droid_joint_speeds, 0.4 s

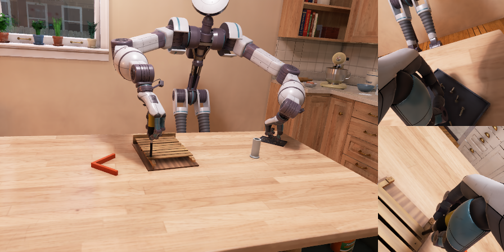R joints 94 52 -79 63 83 -51 -10, 886 -483 142, -8 -10 -99, 94 32 -11, 20, tips 22 38 153, 34 78 154, 9 80 154. L joints 85 34 -82 68 96 -106 -124, 668 254 16, -6 16 -99, 95 30 -1, 0, tips 24 -49 133, 28 -65 135, 9 -56 78. Torso joints 489. Base. Camera 2050 -702 539, -91 30 -29, 29 96 8

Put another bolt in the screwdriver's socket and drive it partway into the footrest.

[0.05, 0.05, -0.19, 0.41, -0.76, 0.03, 0.60, 0.95, 0.000, 0.000, 0.000, 0.000, 0.000, 0.000, 0.000, 0.000, 0.000, 0.09, -0.01, -0.06, 0.19, -0.19, 0.01, 0.45, 1.00, 0.000, 0.000, 0.000, 0.000, 0.000, 0.000, 0.000, 0.000, 0.000, 0.000, 0.000, 0.000, 0.000]
